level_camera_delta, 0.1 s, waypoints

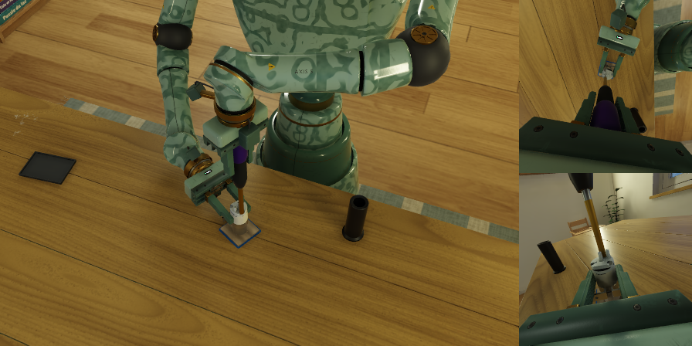R -60 925 673, 62 14 -77, -78 0 -63, 35. L -50 745 657, -1 100 0, 73 0 68, 35. Base. Camera 989, -1 76 65, 100 1 0

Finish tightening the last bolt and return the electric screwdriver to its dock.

R498500499500501500498 L500499501500501500490 B500500500
